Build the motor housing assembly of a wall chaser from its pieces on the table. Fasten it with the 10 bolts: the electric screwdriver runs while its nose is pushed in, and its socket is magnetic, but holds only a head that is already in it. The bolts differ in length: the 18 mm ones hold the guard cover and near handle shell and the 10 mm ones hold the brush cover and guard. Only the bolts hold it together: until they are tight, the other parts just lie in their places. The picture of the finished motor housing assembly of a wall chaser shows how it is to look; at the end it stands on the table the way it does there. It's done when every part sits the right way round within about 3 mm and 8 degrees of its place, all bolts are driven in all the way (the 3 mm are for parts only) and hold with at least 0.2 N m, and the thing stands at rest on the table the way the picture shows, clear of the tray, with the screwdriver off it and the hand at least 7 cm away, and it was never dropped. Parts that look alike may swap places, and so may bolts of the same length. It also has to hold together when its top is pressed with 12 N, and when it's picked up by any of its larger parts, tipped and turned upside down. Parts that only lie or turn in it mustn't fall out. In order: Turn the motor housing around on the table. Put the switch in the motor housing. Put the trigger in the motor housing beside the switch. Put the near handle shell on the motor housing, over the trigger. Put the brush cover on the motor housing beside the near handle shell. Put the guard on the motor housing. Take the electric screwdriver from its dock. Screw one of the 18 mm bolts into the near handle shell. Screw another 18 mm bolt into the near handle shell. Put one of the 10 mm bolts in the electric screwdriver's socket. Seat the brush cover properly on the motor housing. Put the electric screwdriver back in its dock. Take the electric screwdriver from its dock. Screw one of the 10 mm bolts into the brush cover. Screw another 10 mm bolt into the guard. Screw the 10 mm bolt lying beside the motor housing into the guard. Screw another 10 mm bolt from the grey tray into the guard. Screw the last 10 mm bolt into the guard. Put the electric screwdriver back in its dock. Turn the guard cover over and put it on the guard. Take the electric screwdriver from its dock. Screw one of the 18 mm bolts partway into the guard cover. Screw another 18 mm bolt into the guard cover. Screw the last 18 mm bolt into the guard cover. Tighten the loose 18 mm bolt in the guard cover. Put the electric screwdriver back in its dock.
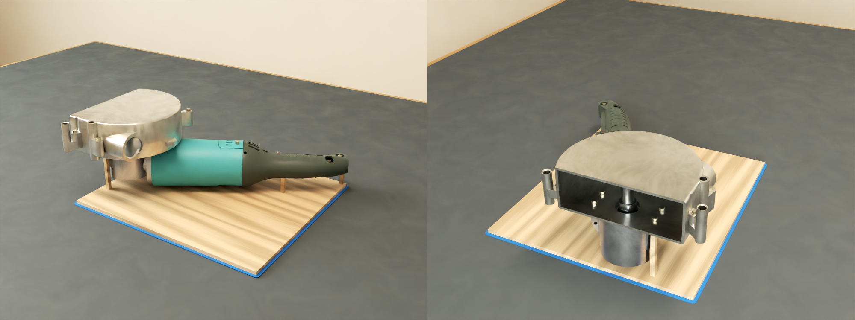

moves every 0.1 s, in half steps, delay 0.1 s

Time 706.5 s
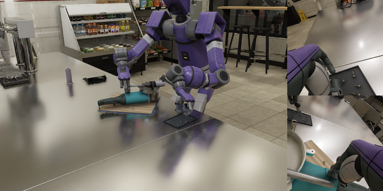C520 R475622600506600497508496400000t514551621i522547625m504550623r490542558e471601694 L544635545481595475429504570005t517468606i518438608m506457574r490460566e601609606

Rt504515492i498491495
Rt504516492i498490495m501491496r500500499
Rt503515493i497492496m499492496
Rt502518491i496491496m498490495
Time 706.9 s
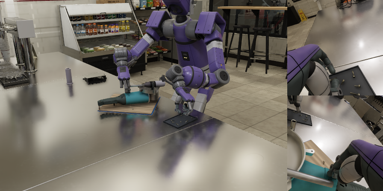C520 R475622600505600497508496400000t516551621i524547624m507550624r490542557e471601695 L544635545481595475429504570005t517468606i518438608m506457574r490460566e601609606

Ri496490495
Rt503518490m499490494r500501500
Rt503517491m499490495
Ri496491496m498490495
Rt501515492i495491496m497490495
R501506502m497491495
hold
